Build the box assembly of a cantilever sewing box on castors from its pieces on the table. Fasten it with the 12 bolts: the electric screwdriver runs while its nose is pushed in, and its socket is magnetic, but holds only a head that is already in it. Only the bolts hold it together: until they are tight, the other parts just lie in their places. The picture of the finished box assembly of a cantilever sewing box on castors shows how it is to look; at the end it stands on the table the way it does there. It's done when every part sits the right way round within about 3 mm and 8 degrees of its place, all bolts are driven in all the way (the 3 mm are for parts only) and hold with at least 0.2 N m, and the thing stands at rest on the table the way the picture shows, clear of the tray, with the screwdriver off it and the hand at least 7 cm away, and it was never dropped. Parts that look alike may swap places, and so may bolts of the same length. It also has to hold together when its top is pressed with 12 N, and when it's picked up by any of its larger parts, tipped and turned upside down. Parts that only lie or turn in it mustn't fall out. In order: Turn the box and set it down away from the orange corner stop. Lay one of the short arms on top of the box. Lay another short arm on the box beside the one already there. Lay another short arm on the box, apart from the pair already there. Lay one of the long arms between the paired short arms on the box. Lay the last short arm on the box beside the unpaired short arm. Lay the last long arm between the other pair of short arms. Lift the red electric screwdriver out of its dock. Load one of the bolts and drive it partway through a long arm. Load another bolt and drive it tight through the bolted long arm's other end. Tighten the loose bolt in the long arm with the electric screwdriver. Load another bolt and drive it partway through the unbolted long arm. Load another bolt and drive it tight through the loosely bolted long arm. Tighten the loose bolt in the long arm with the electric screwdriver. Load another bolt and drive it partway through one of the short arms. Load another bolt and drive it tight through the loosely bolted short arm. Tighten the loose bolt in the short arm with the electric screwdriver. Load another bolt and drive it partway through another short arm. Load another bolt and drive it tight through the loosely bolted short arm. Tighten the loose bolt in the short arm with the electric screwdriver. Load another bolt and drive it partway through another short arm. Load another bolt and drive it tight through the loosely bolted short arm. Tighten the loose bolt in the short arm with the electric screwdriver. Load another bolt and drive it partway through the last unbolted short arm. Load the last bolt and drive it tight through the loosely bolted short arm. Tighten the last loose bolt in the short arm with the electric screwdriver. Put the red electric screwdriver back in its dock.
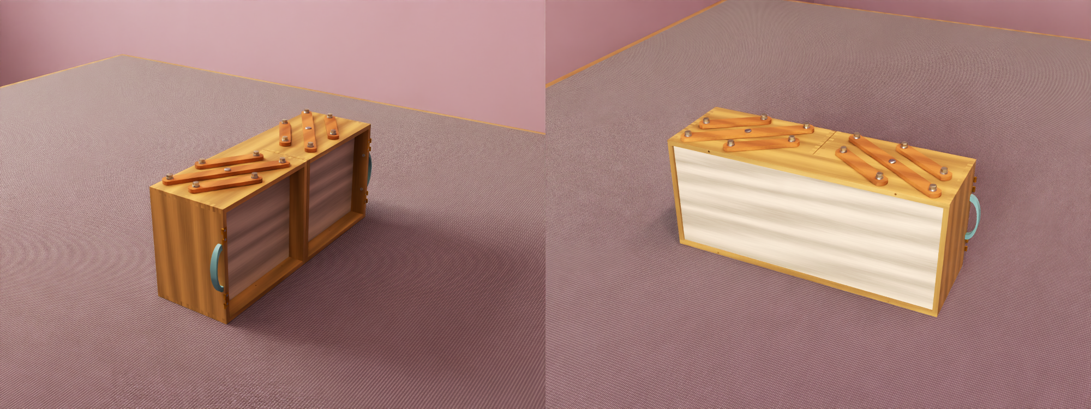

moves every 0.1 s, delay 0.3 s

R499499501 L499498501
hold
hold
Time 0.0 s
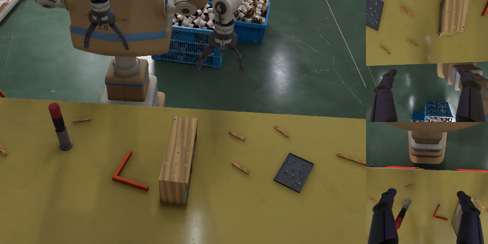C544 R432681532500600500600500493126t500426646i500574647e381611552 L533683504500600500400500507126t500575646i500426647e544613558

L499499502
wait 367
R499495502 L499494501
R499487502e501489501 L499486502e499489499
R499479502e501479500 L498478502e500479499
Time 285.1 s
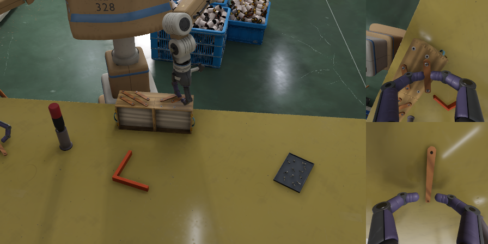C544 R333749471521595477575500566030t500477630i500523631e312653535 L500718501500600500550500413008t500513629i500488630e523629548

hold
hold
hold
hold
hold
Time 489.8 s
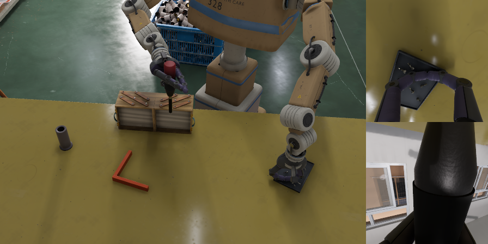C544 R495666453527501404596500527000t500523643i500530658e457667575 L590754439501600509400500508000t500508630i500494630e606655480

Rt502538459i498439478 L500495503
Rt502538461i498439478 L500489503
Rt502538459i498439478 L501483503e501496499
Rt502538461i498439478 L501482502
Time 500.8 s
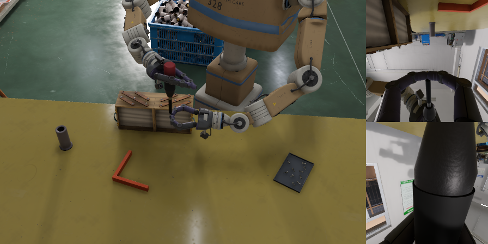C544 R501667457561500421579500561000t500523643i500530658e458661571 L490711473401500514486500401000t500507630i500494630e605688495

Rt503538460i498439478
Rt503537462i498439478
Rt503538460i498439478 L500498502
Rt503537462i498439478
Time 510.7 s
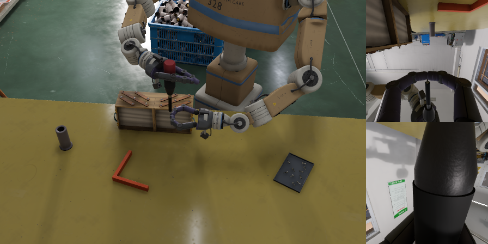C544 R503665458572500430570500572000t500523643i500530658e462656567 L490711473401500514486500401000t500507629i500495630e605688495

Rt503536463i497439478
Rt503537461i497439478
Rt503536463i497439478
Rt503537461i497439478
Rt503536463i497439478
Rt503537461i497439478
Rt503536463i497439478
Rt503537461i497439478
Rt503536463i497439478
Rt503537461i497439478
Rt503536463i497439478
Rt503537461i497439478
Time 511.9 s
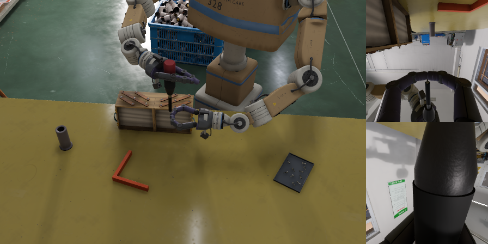C544 R503665458572500430570500572000t500523643i500530658e462656567 L490711473401500514486500401000t500507629i500495630e605688495

Rt503536463i497439478
Rt503537461i497439478
Rt503536463i497439478
Rt503537461i497439478
Rt503536463i497439478
Rt503537461i497439478 Li500502499
Rt503536463i497439478 Lt500501500i500500499
Rt503537461i497439478 Lt500503500i500497500
Rt503536463i497439478 Lt500505501i500494501
Rt503537461i497439478 Li500494501
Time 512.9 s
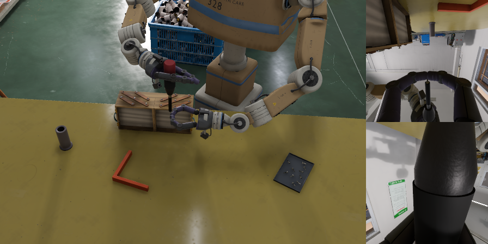C544 R503665458572500430570500572000t500523643i500530658e462656567 L490711473401500514486500401000t500507629i500495630e605688495

Rt503536463i497439478
Rt503537461i497439478 Lt500503500i500496500
Rt503536463i497439478 L502499501t500503500
Rt503537461i497439478 L503499501i500497500
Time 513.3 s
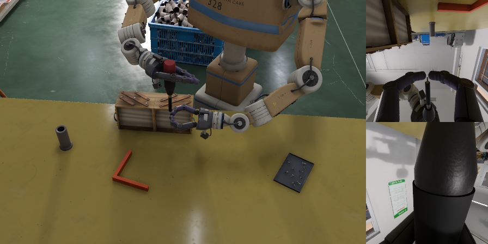C544 R503665458572500430570500572000t500523643i500530658e462656567 L490711473401500514486500401004t500511630i500490630e605688495

R500498504t503536463i497439478 L506498501
R499498505t503537461i497439478 L509497501
R495499509t503536463i497439478 L508494504500499498500
R490500514t503537461i497439478 L505490509500499497500
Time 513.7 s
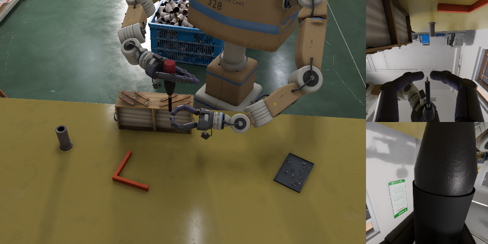C544 R503665458572500430570500572000t500523643i500530658e462656567 L491711473401500514486500401010t500514630i500487630e606688495

R482502520t503536463i497439478 L497484517500498494500
R477503525t503537461i497439478 L488479524499497492500
R475503528t503536463i497439478 L482477530499496490500
R475503528t503537461i497439478 L480478533499496490500
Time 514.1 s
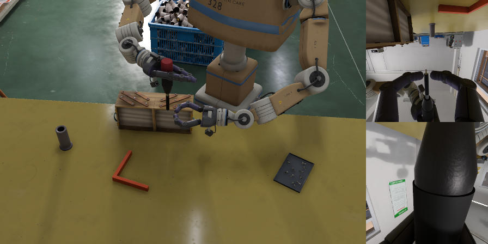C544 R500666462571500430570500571000t500523643i500530658e458657570 L494709474401504513487501401011t500514630i500486630e611688495

R474503527t503536463i497439478 L479480535500495490500
R474502527t503537461i497439478 L479482535500495489500
R475503528t503536463i497439478 L478485536499495489500
R474504529t503537461i497439478 L476488537499495489500
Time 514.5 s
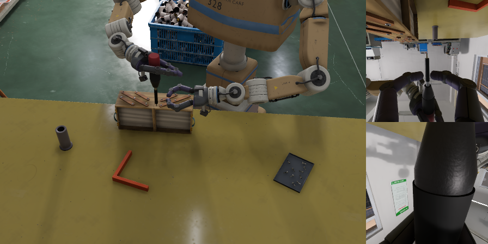C544 R489668472571500430570500571000t500523643i500530658e448660580 L486700486402517507493501400011t500514630i500486630e611687494

R474504529t503536463i497439478 L475493538499495489500
R475503528t503537461i497439478 L475497537499495489500
R475503528500499501500t503536463i497439478 L475501537499495489500
R475503528t503537461i497439478 L477504535500495490500
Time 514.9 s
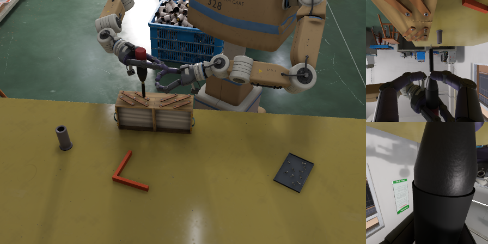C544 R478670483571500430570500571000t500523643i500530658e440662591 L476696500405532500501502400011t500514630i500486630e600685494

R476504527t503536463i497439478 L482504528500496492500
R477505526t503537461i497439478 L487504522500497493500
R481505521t503536463i497439478 L494502512
R485506517t503537461i497439478 L498501506500499498500
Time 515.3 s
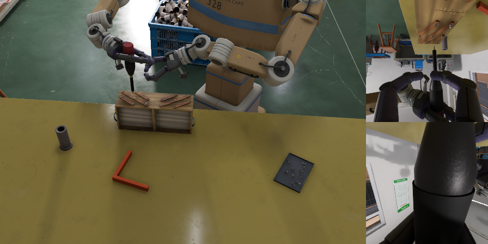C544 R466672494571500430570501571000t500523643i500530658e434662601 L465697515411546493508501400011t500514630i500486630e582682500

R491506511t503536463i497439478
R496506506t503537461i497439478
R499504503t503536463i497439478
R501502501t503537461i497439478
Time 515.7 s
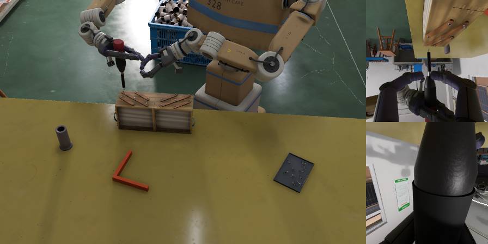C544 R458675502572500430570501572000t500523643i500530658e431662608 L462699519414550491510500401011t500514630i500486630e575681504

Rt503536463i497439478
Rt503537461i497439478
R502498501t503536463i497439478
Rt503537461i497439478
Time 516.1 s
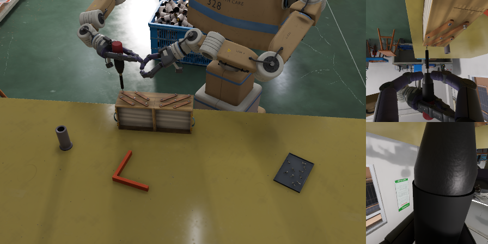C544 R457678503572500430570501572000t500523643i500530658e431663609 L462699519414550491510500401011t500514630i500486630e574681504

Rt503536463i497439478
Rt503537461i497439478
Rt503536463i497439478
Rt503537461i497439478
Rt503536463i497439478
Rt503537461i497439478
Rt503536463i497439478
Rt503537461i497439478
Rt503536463i497439478
Rt503537461i497439478
Rt503536463i497439478
Rt503537461i497439478
Rt503536463i497439478
Rt503537461i497439478
Rt503536463i497439478
Rt503537461i497439478
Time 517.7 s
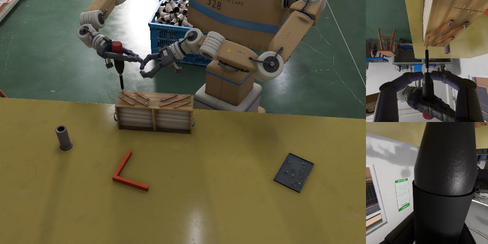C544 R457678503572500430570501572000t500523643i500530658e431663609 L462699519414550491510500401011t500514630i500486630e574681504

Rt503536463i497439478
Rt503537461i497439478
Rt503536463i497439478
Rt503537461i497439478
Rt503536463i497439478
Rt503537461i497439478
Rt503536463i497439478
Rt503537461i497439478
Rt503536463i497439478
Rt503537461i497439478
Rt503536463i497439478
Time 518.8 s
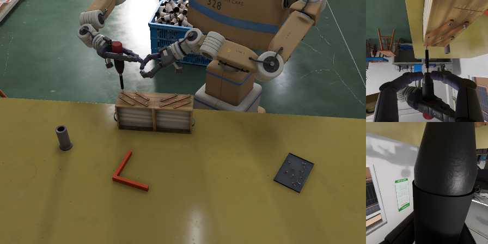C544 R457678503572500430570501572000t500523643i500530658e431663609 L462699519414550491510500401011t500514630i500486630e574681504

R502498500t503537461i497439478
R502498499t503536463i497439478
Rt503537461i497439478
R502498500t503536463i497439478
R502499500t503537461i497439478
R502500500t503536463i497439478
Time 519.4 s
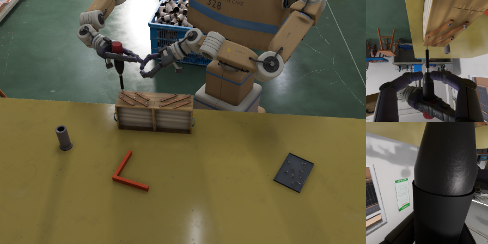C544 R456678503572500430570501572000t500523643i500530658e432663608 L462699519414550491510500401011t500514630i500486630e574681504

R503500500t503537461i497439478
Rt503536463i497439478
Rt503537461i497439478
Rt503536463i497439478
Rt503537461i497439478
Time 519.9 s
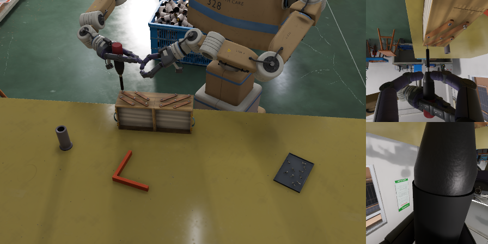C544 R457679503572500430570501572000t500523643i500530658e432663608 L462699519414550491510500401011t500514630i500486630e574681504

Rt503536463i497439478
Rt503537461i497439478
Rt503536463i497439478
Rt503537461i497439478
Rt503536463i497439478
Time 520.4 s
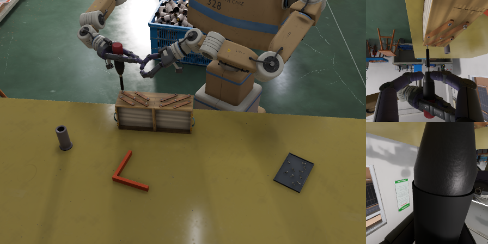C544 R457679503572501430570501572000t500523643i500530658e432663608 L462699519414550491510500401011t500514630i500486630e574681504

Rt503537461i497439478
Rt503536463i497439478
Rt503537461i497439478
Rt503536463i497439478
Rt503537461i497439478
Rt503536463i497439478
Rt503537461i497439478
Rt503536463i497439478
Rt503537461i497439478
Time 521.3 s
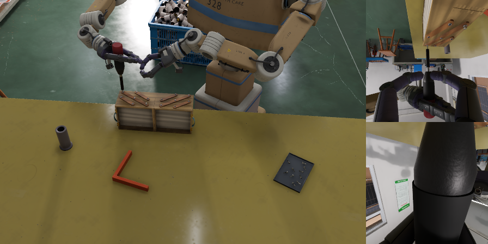C544 R457679503572501430570501572000t500523643i500530658e432663608 L462699519414550491510500401011t500514630i500486630e574681504

Rt503536463i497439478
Rt503537461i497439478
Rt503536463i497439478
Rt503537461i497439478
Rt503536463i497439478
Rt503537461i497439478
Rt503536463i497439478
Rt503537461i497439478
Rt503536463i497439478
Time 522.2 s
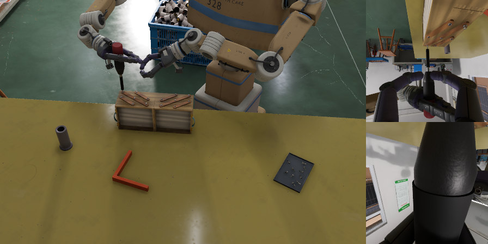C544 R457679503572501430570501572000t500523643i500530658e432663608 L462699519414550491510500401011t500514630i500486630e574681504

Rt503537461i497439478
R502498501t503536463i497439478
Rt503537461i497439478
Rt503536463i497439478
Rt503537461i497439478
R502499501t503536463i497439478
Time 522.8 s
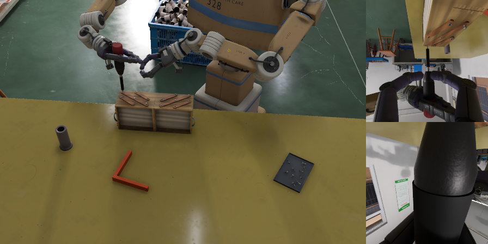C544 R457679503572500430570501572000t500523643i500530658e432663608 L462699519414550491510500401011t500514630i500486630e574681504

Rt503537461i497439478
Rt503536463i497439478
R502498500t503537461i497439478
Rt503536463i497439478
Rt503537461i497439478
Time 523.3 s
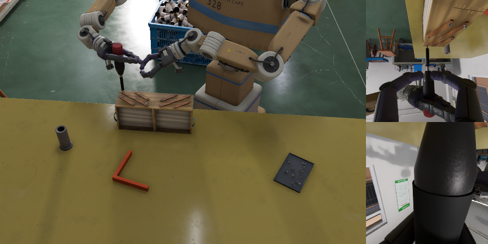C544 R457679503572500430570501572000t500523643i500530658e432664608 L462699519414550491510500401011t500514630i500486630e574681504

Rt503536463i497439478
Rt503537461i497439478
Rt503536463i497439478
Rt503537461i497439478
Rt503536463i497439478
Rt503537461i497439478
Rt503536463i497439478
Rt503537461i497439478
